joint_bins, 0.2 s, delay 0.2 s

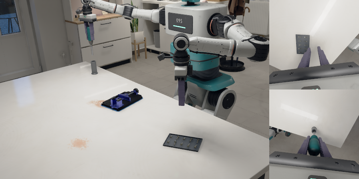R joints 93 76 -67 55 -105 111 -40, 390 -672 262, 0 0 -100, 26 -96 0, 35. L joints 72 67 -67 108 -95 99 -4, 424 348 157, -1 1 -100, -69 -73 0, 30. Torso joints 343. Base. Camera 1173 1240 703, -46 -80 -38, -85 52 -6

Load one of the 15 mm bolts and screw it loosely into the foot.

128 128 128 128 128 128 128 50 124 130 129 124 127 124 166 51 128 128 128 128
